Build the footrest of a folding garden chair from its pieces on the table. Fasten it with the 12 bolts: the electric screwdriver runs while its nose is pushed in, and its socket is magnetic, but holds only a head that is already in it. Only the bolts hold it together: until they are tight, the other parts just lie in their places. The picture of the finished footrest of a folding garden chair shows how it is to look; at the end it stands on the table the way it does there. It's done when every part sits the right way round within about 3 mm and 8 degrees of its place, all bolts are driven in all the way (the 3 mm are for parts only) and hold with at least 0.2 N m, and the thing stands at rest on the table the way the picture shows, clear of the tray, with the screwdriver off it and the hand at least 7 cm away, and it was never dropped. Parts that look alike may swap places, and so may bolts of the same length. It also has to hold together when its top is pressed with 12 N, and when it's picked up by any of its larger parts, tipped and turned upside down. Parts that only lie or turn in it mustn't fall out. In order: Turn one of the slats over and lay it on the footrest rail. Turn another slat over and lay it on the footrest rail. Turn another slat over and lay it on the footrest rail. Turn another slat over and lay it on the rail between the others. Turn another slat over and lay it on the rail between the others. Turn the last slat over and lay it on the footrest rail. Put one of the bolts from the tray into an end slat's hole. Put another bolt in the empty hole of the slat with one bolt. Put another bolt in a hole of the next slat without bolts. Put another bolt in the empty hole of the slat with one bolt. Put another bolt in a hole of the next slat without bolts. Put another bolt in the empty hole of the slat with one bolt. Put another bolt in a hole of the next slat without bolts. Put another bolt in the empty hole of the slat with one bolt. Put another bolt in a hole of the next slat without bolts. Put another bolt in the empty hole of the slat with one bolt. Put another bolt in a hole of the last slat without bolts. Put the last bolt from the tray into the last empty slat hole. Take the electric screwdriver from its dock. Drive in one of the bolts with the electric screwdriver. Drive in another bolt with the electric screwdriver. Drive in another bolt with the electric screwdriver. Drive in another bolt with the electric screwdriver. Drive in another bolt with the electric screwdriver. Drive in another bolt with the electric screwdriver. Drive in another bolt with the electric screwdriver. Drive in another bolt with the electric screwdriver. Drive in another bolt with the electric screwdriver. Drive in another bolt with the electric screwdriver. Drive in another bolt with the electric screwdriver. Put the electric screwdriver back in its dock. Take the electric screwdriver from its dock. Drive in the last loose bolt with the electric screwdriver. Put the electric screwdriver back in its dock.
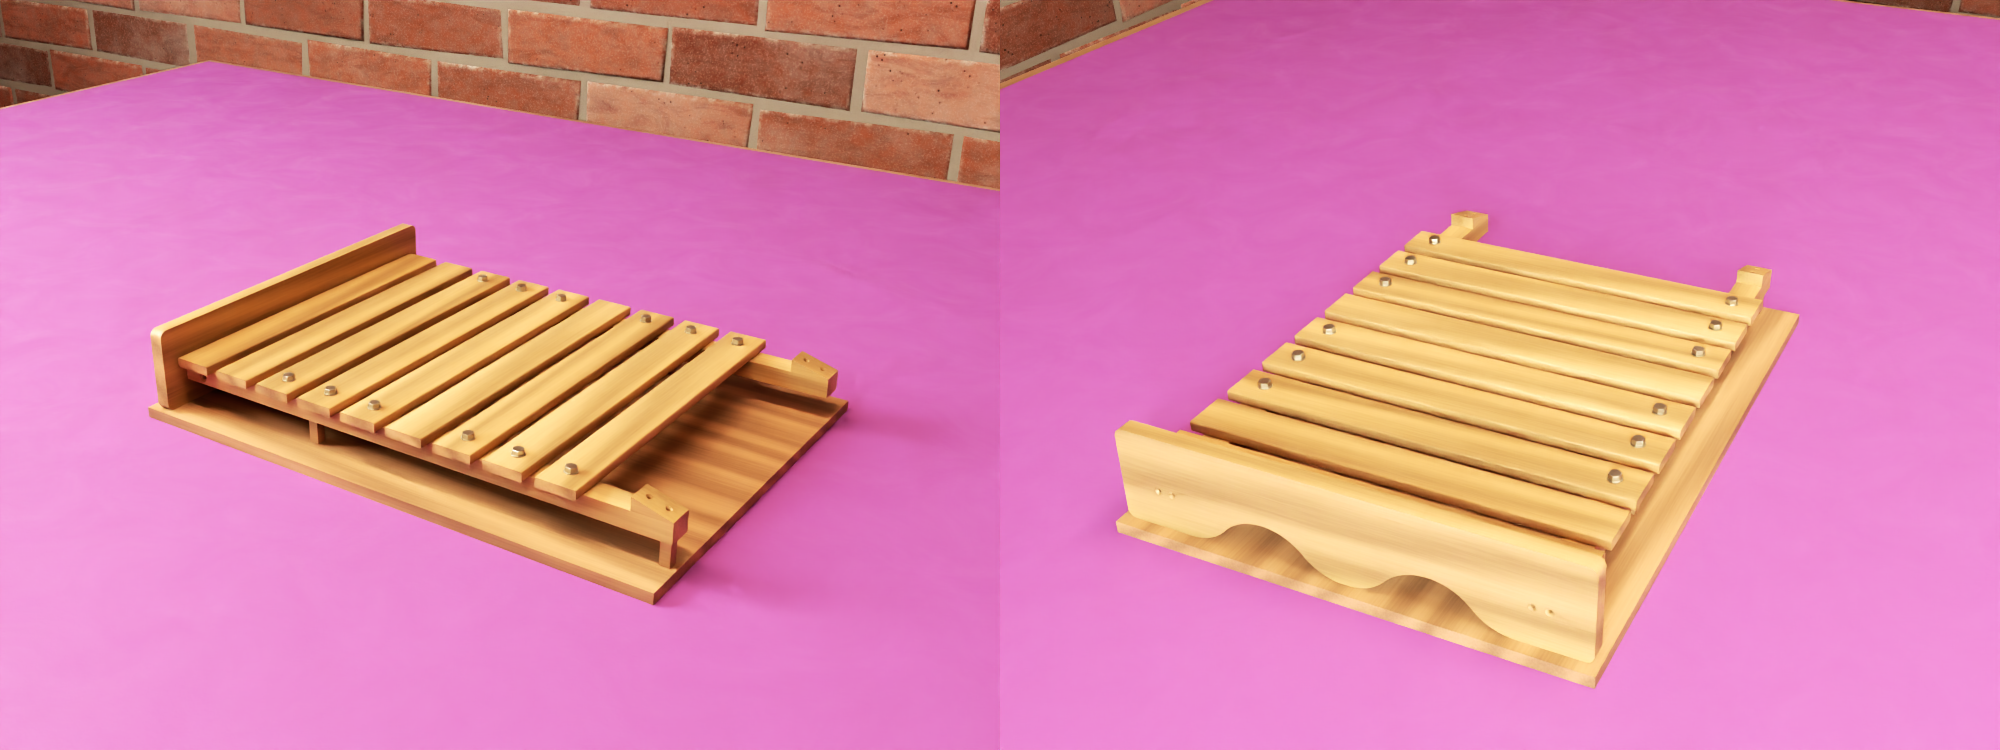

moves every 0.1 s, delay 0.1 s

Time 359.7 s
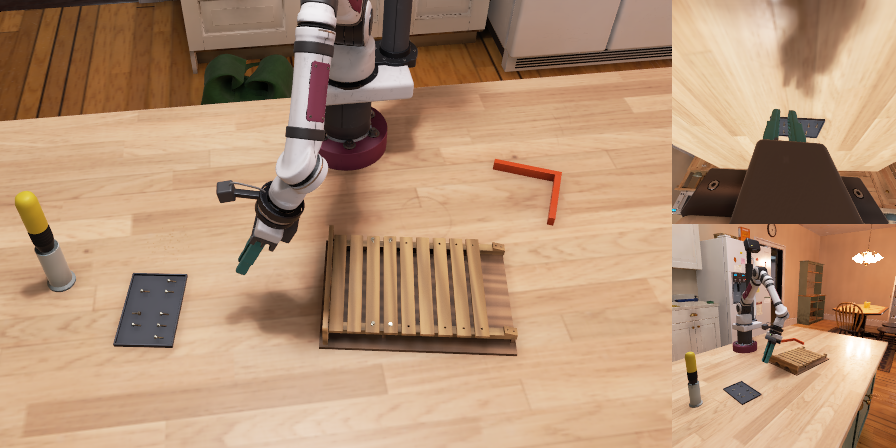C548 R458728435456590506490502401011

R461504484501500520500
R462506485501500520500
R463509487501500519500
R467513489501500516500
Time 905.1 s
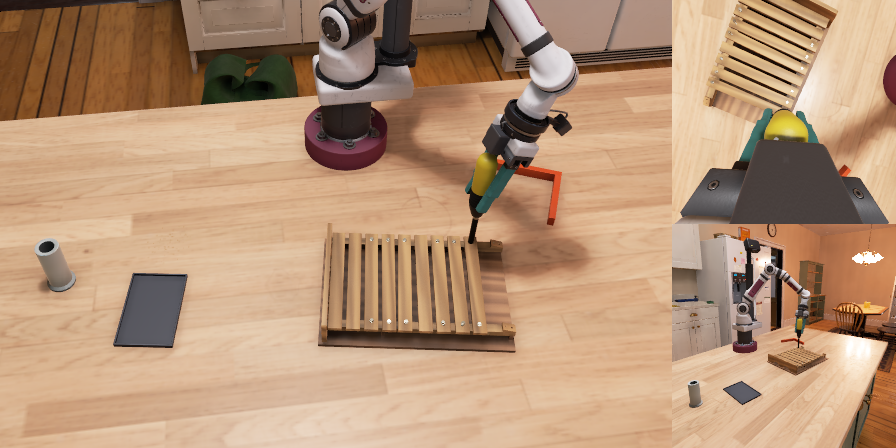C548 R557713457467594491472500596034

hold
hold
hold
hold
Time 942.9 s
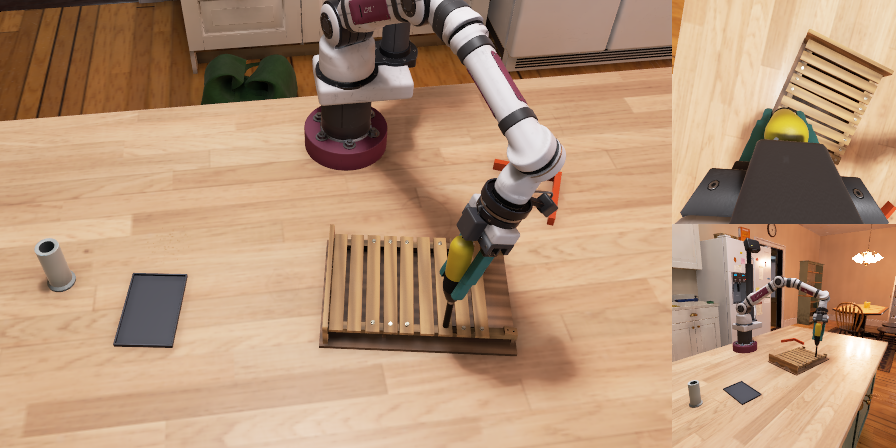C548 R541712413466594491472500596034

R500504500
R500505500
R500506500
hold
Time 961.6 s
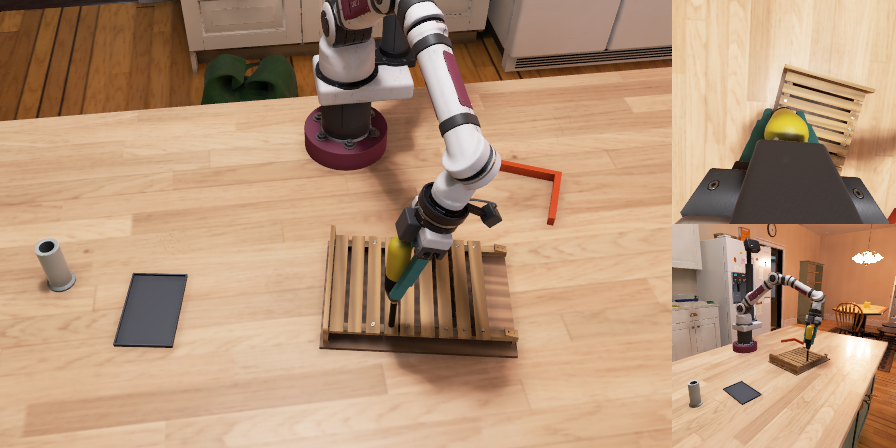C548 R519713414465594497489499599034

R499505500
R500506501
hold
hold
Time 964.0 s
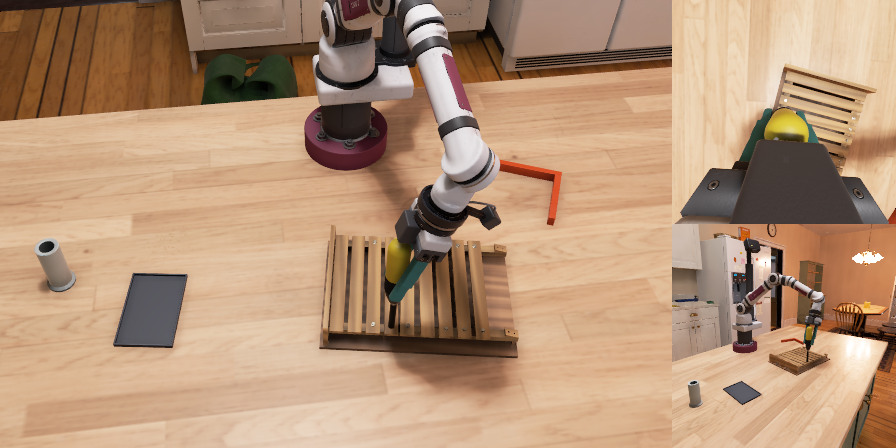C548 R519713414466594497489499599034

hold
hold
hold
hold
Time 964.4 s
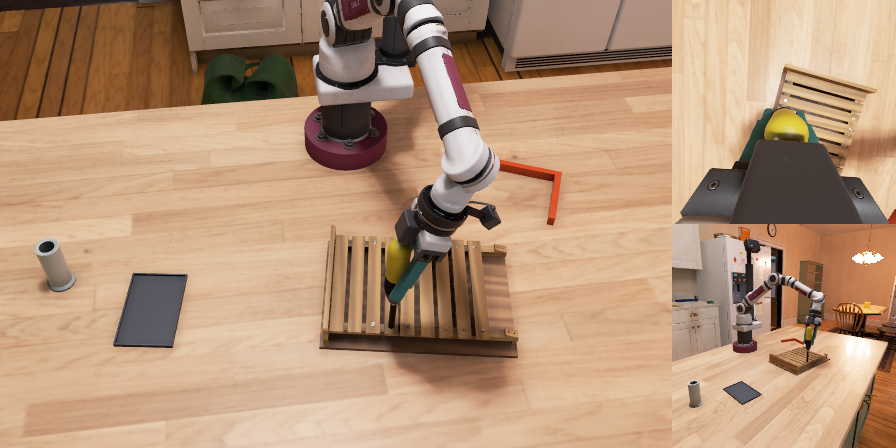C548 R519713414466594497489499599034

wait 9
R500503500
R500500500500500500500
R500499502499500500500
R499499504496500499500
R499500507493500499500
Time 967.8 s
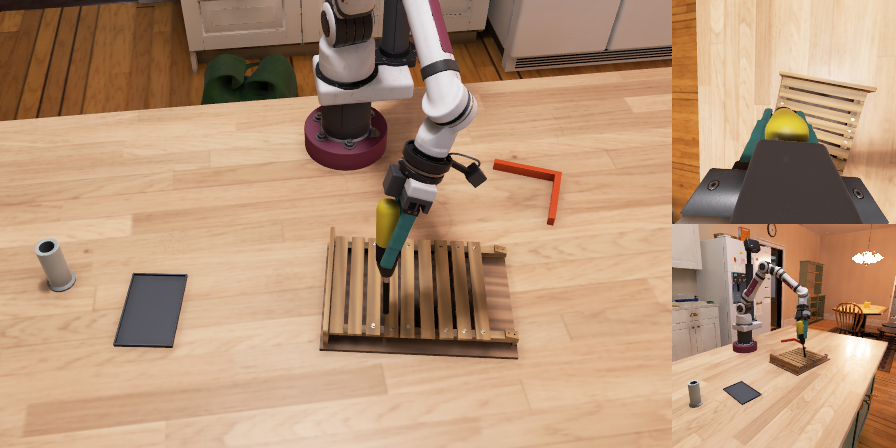C548 R516706421468592478493521598034

R489495487513502501500
R491496489510502502500
R492496490507502501500
R494497492504501501500
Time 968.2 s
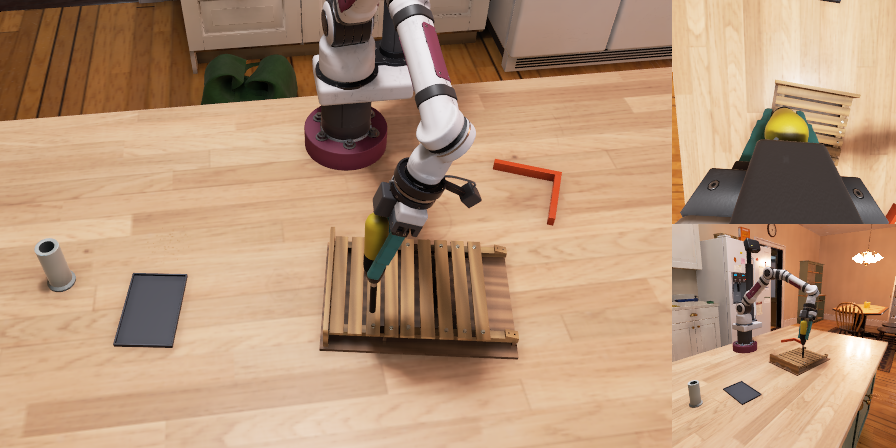C548 R511705417466594497497502600034

R495498493502500501500
R497498496
hold
R500499500
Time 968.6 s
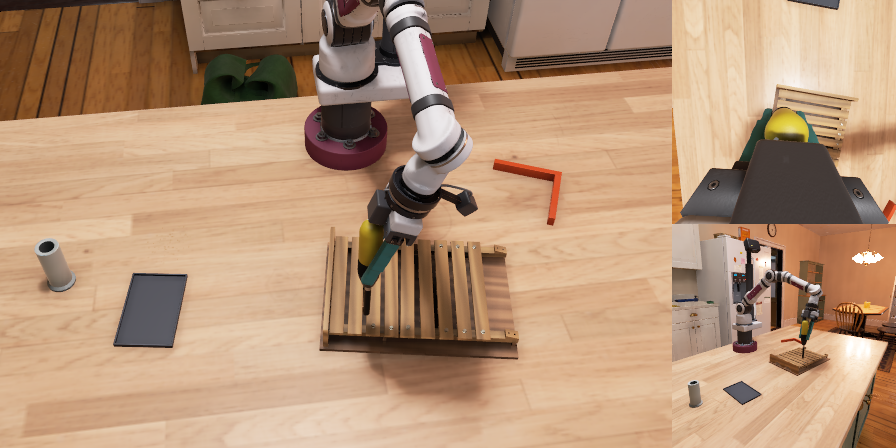C548 R509704414465594500498499600034

hold
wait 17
R501501500
R503504499
R504507499
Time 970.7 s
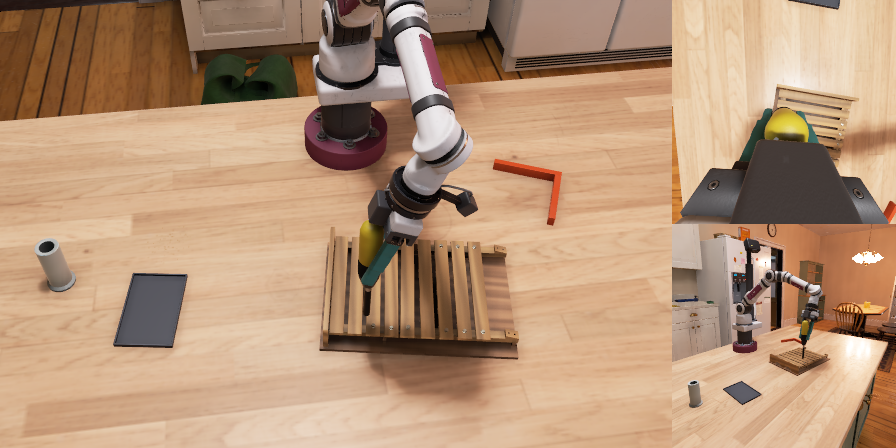C548 R510705414465594500498499600034

R505509499
R505510499
R504508499500501499500
R503505499
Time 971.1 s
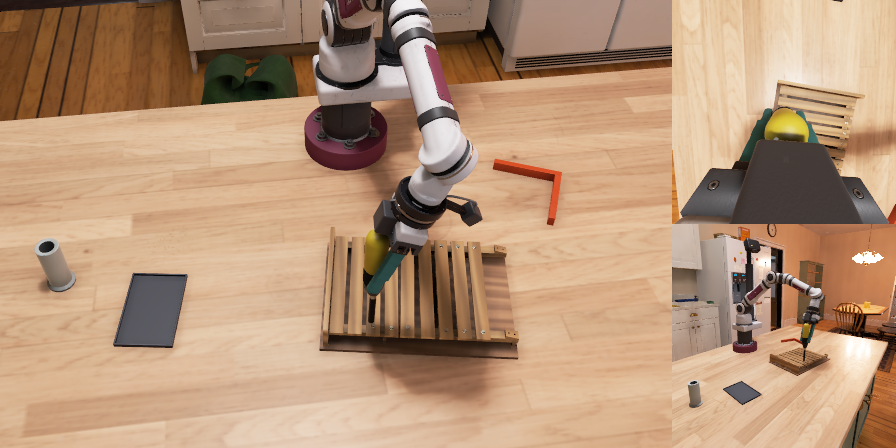C548 R512709414465594500498499600034

R502504499500500500500
R501503500
R500503500
R500503500
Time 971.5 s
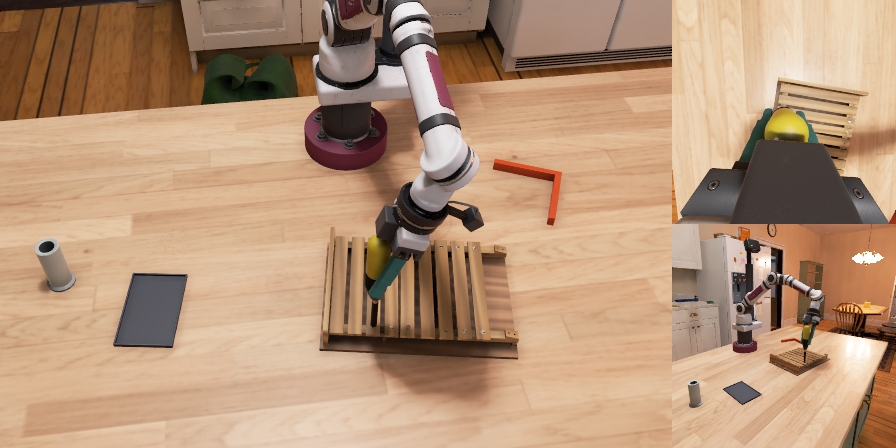C548 R512711413466594500498499600034

R500504500
R500504500
hold
hold
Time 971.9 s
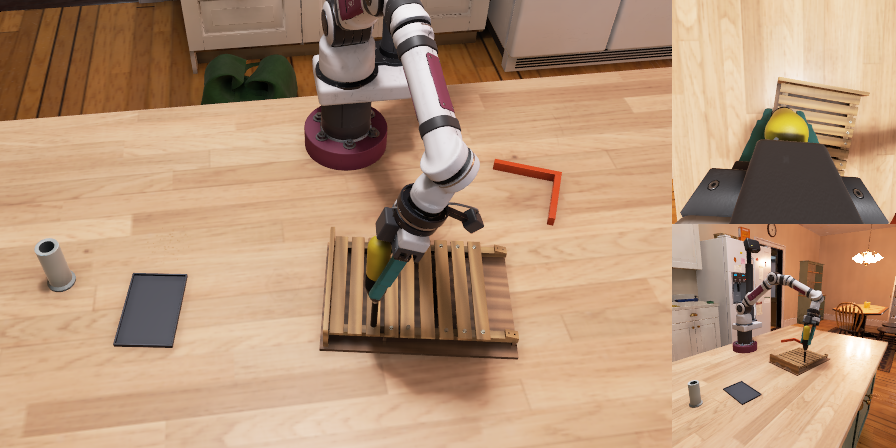C548 R512711413465594500498499600034

hold
R500503501
hold
R500504500
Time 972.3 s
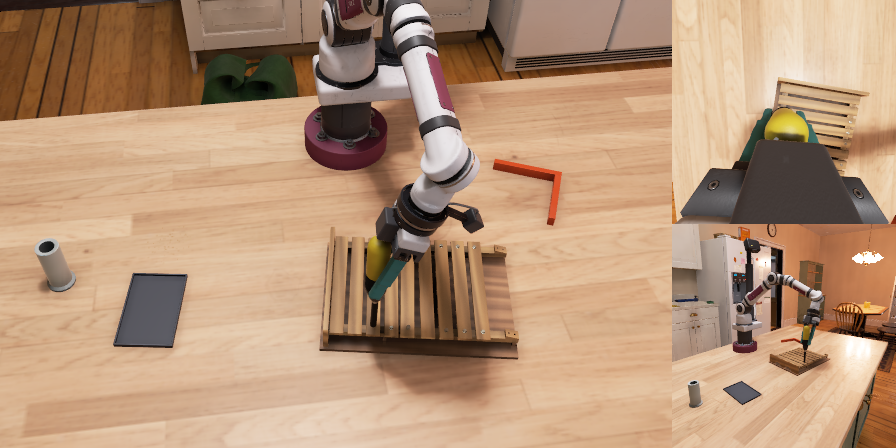C548 R512712413465594500498499600034

hold
R500504500
hold
hold
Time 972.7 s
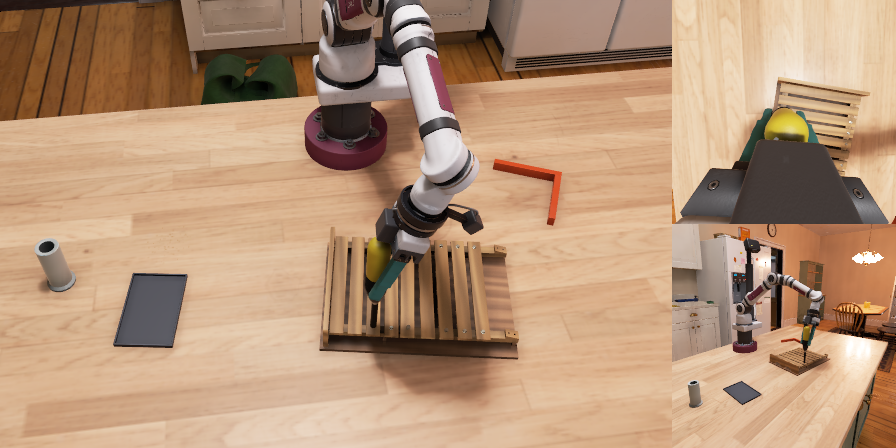C548 R512712413465594500498499600034

hold
hold
hold
R500503500
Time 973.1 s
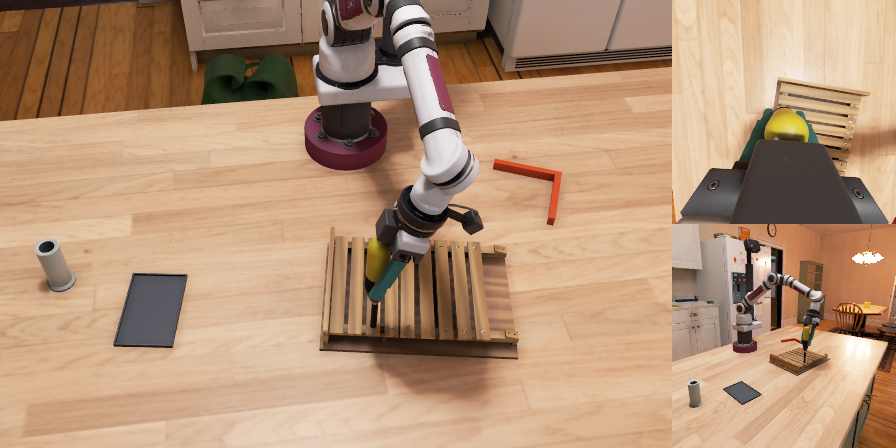C548 R512712413465594500498499600034

R500504500
R500505500
R500505501
R500505501
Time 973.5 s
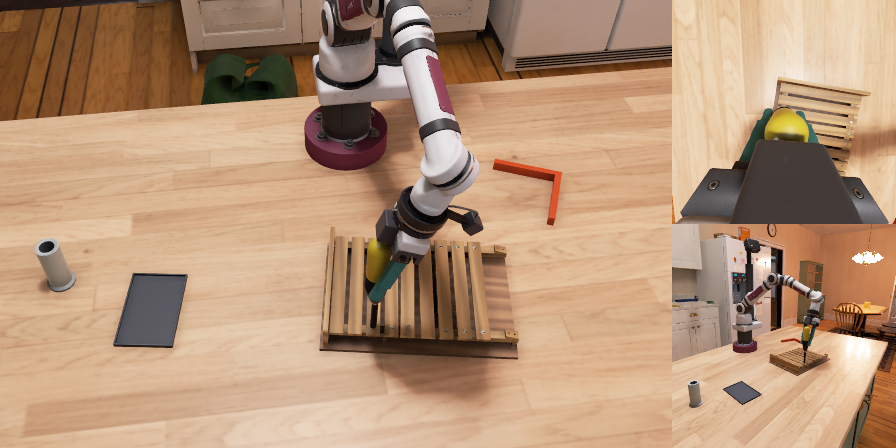C548 R512713413465594500498499600034

R500506500
hold
hold
hold
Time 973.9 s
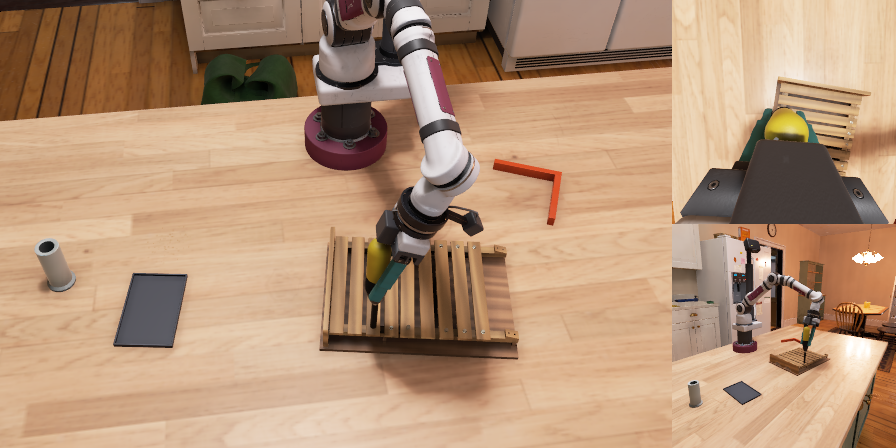C548 R512713413465594500498499600034

hold
hold
hold
hold
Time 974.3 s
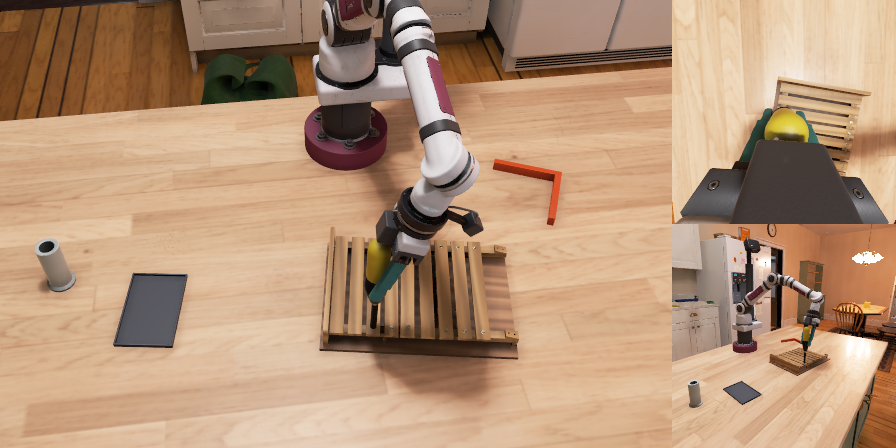C548 R512713413465594500498499600034

hold
hold
hold
R500505501
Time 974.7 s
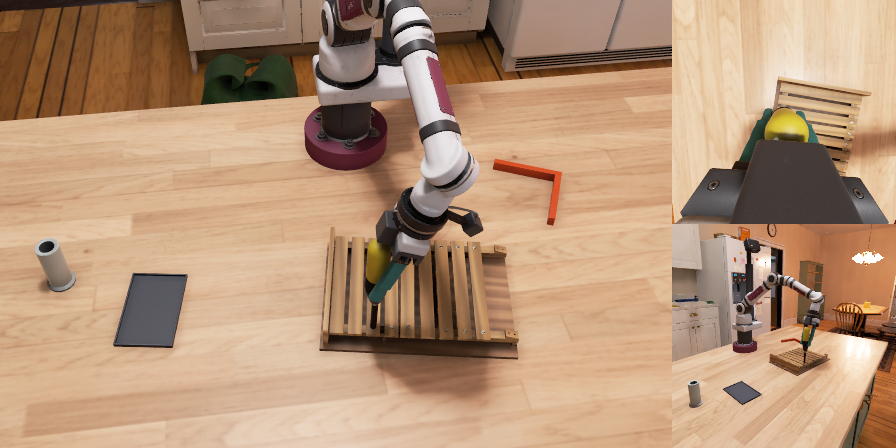C548 R512713413465594500498499600034

hold
R500505500
hold
hold
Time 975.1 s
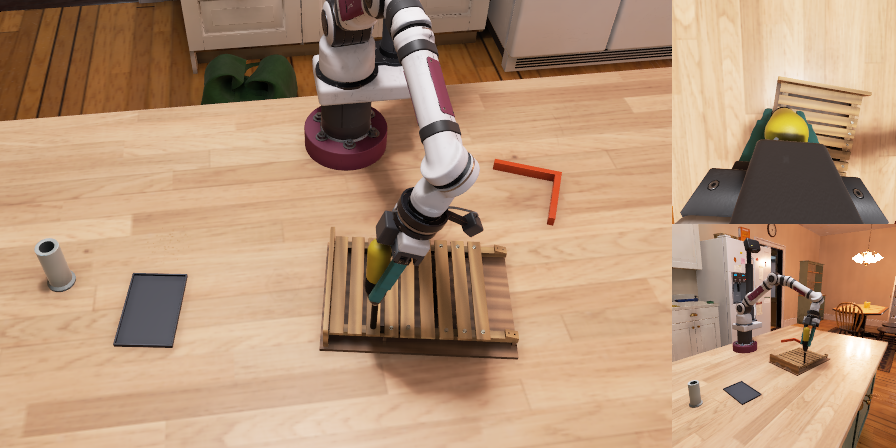C548 R512713413465594500498499600034

hold
hold
hold
hold
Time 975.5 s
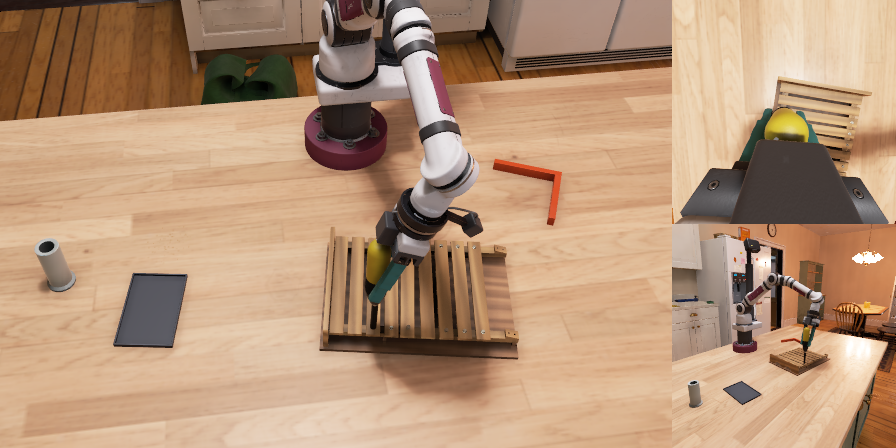C548 R512713413465594500498499600034

hold
hold
hold
hold
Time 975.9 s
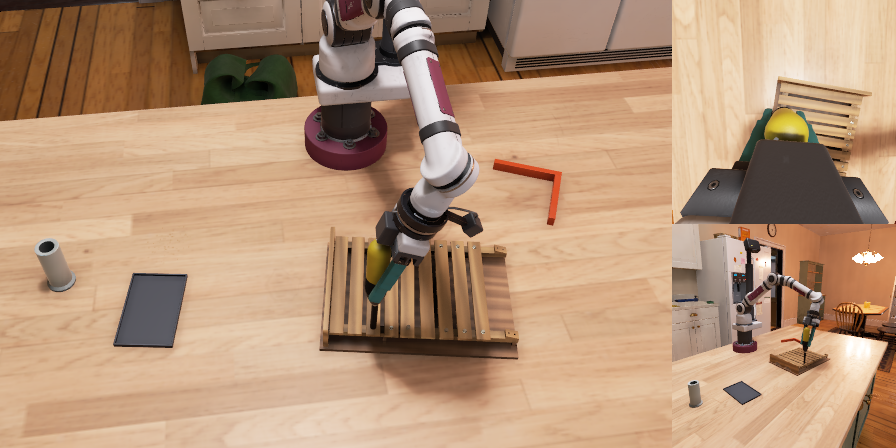C548 R512713413465594500498499600034

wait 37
R500502500
R500500501500500500500
R500499502498500500500
R500500504496500500500
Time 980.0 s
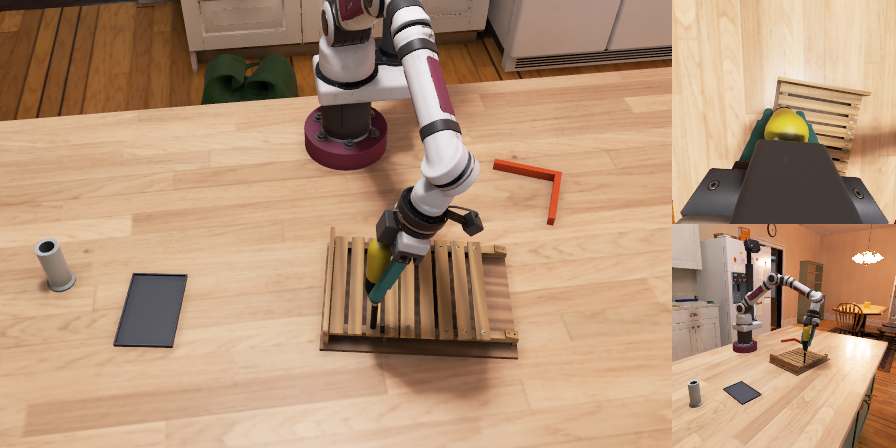C548 R512713414465594500498500600034

R500500507493500500500
R500500510490500500500
R499501511490500500500
R499501511490501500500
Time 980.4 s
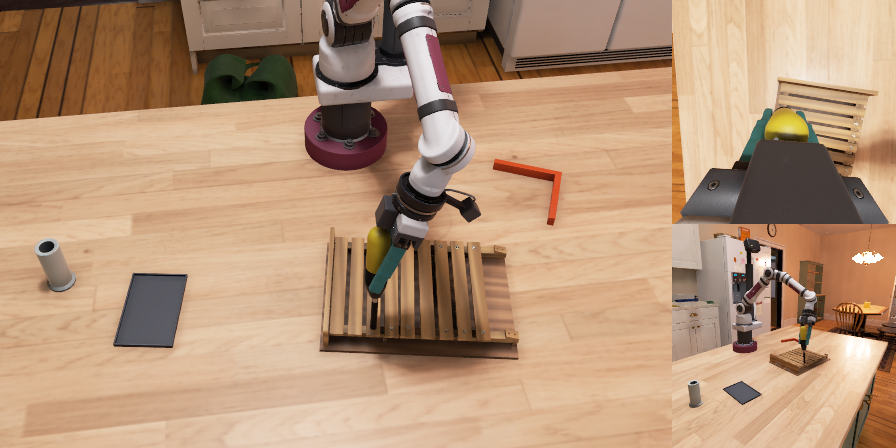C548 R513713417465593486498514599034

R499501512490501500500
R499502512491501500500
R500502511491501500500
R500502511492500499500
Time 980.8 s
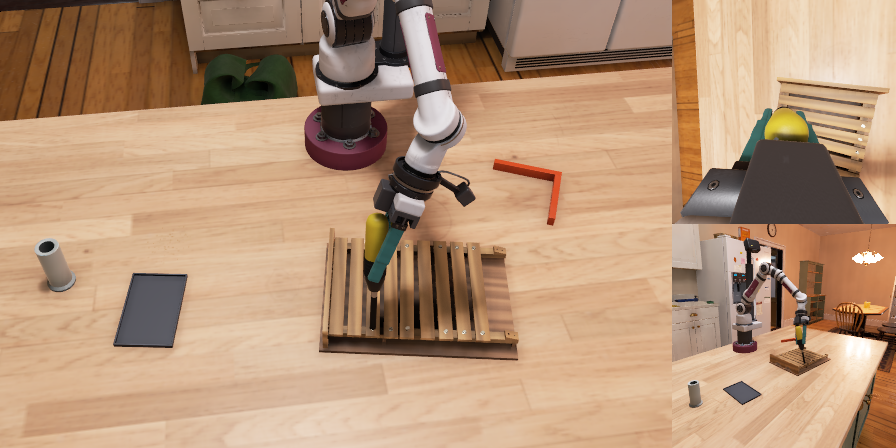C548 R512714421465589470498531595034

R500501509495500499500
R500500507497500499500
R500499503498500500500
R500496500
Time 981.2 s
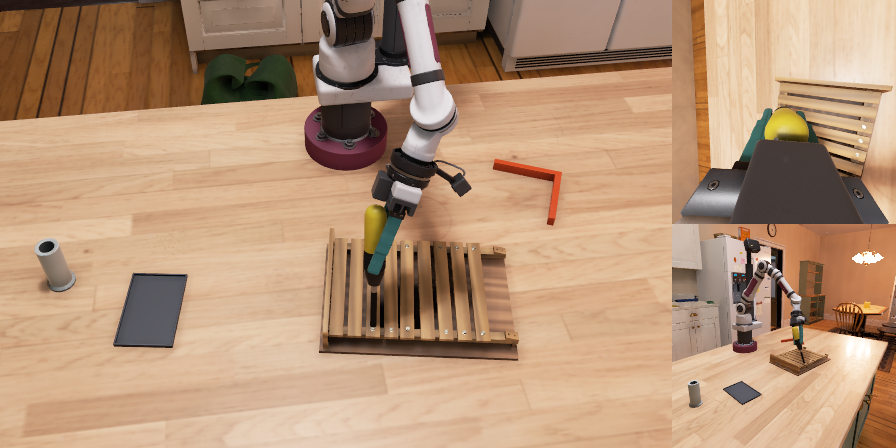C548 R512714424466586462498539592034

R500494498502501500500
R500492497504501500500
R499491498
R497489500
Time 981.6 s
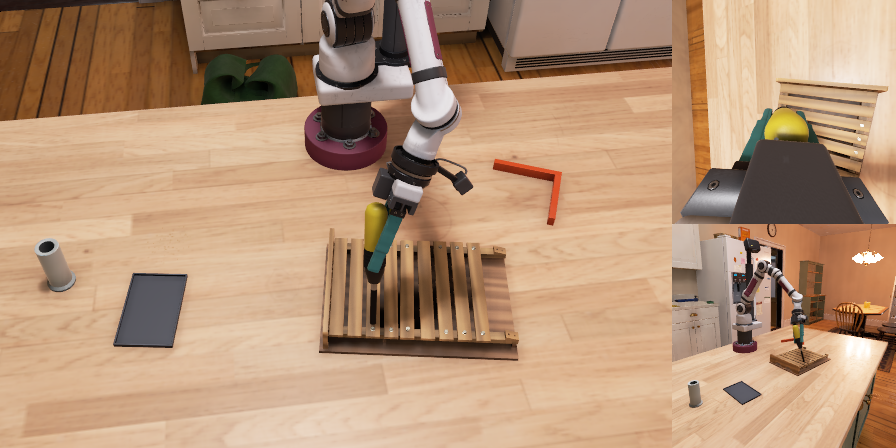C548 R512712423466587466499536593034

R493483501501499501500
R487479502502499502500
R476478503503498503500
R465480505505498504500
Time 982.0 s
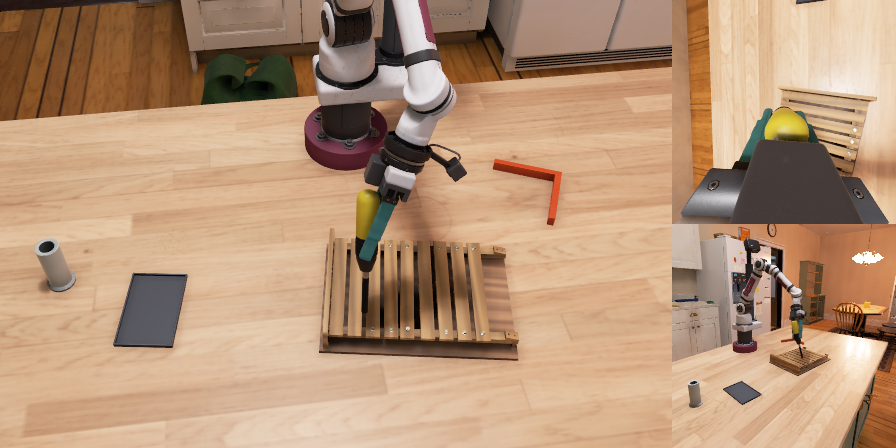C548 R508704424465587467497534594034

R457484507507497504500
R451487508509495505500
R448490509509494504500
R447491509509494503500
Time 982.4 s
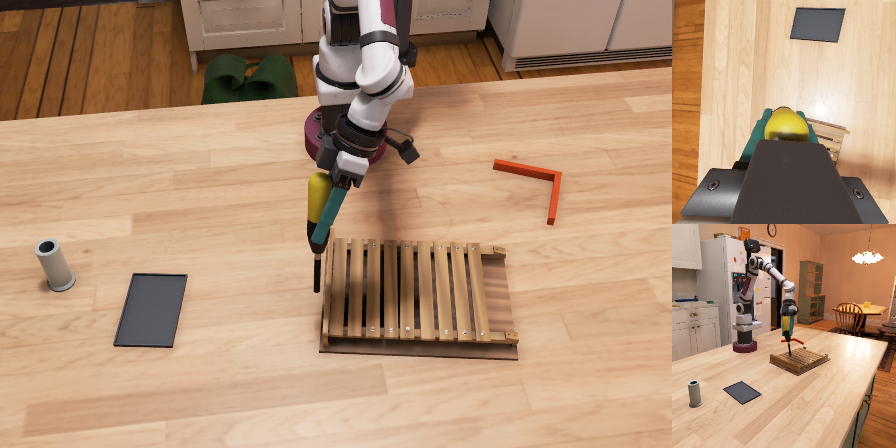C548 R488698428462589474489523597034

R448492508510494503500
R448493508510493502500
R448493508508492501500
R448492508507491500500
